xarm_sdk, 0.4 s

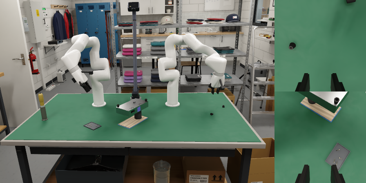R 402 -316 269, 0 50 -87, 100 0 0, 34. L 158 669 157, -21 -6 -98, 22 -98 1, 34. Camera 2058 201 797, -94 -9 -32, -8 100 -3
right.set_servo_cartesian([401.8, -315.6, 269.4, -180.0, -29.9, 90.2])
right.set_gripper_position(321)
left.set_servo_cartesian([158.5, 668.7, 157.2, 179.3, 12.7, 12.6])
left.set_gripper_position(322)

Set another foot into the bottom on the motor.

right.set_servo_cartesian([401.8, -315.6, 269.5, -179.9, -29.8, 90.2])
left.set_servo_cartesian([135.2, 736.3, 95.9, 179.5, 1.6, 2.1])
